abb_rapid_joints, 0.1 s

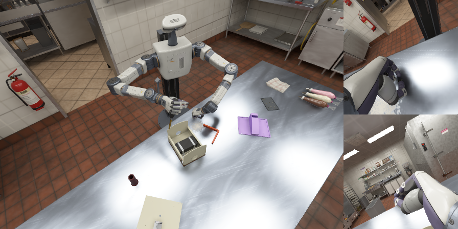R joints 90 58 -81 100 27 -9 128, 678 -157 433, 38 90 -20, 88 -29 38, 0, tips 17 32 122, 22 43 123, 5 41 122, -10 39 74, -21 37 73. L joints 81 22 -108 80 125 -67 -97, 462 37 -4, -1 0 -100, 77 64 0, 3, tips 17 -34 107, 18 -61 108, 7 -43 74, -10 -40 66, -21 -39 59. Torso joints 630. Base. Camera 1259 -408 1075, -64 18 -75, 34 94 -7
T_ROB_R: MoveAbsJ [89.6,58.1,-81.3,99.7,27.3,-9.3,127.6], vmax, fine, tool0;
T_ROB_R: g_MoveTo 0.0;
T_ROB_R: Set_thumb [17.5,31.8,122.3];
T_ROB_R: Set_index [22.3,42.9,122.9];
T_ROB_R: Set_middle [5.4,41.4,122.2];
T_ROB_R: Set_ring [-9.7,38.7,74.5];
T_ROB_R: Set_little [-21.4,37.3,72.9];
T_ROB_L: MoveAbsJ [80.8,22.3,-107.7,79.6,125.3,-67.2,-96.8], vmax, fine, tool0;
T_ROB_L: g_MoveTo 3.2;
T_ROB_L: Set_thumb [17.0,-33.6,106.6];
T_ROB_L: Set_index [18.0,-60.5,107.6];
T_ROB_L: Set_middle [6.6,-43.0,74.0];
T_ROB_L: Set_ring [-9.6,-40.2,66.1];
T_ROB_L: Set_little [-21.2,-39.2,59.5];
Set_torso [630.4];
Set_base [0.0,0.0,0.0];

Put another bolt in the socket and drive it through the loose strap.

T_ROB_R: MoveAbsJ [90.4,58.1,-82.2,99.7,27.7,-9.3,127.3], vmax, fine, tool0;
T_ROB_R: Set_thumb [18.1,35.6,121.5];
T_ROB_R: Set_index [20.8,39.8,121.6];
T_ROB_R: Set_ring [-9.9,40.7,65.8];
T_ROB_R: Set_little [-20.3,39.4,59.5];
T_ROB_L: MoveAbsJ [80.6,22.3,-107.7,79.6,125.1,-67.1,-96.9], vmax, fine, tool0;
T_ROB_L: g_MoveTo 4.2;
T_ROB_L: Set_thumb [17.5,-32.6,106.4];
T_ROB_L: Set_index [17.8,-61.0,107.7];
T_ROB_L: Set_middle [6.6,-43.0,74.1];
T_ROB_L: Set_ring [-9.6,-40.2,66.2];
T_ROB_L: Set_little [-21.0,-39.2,60.1];
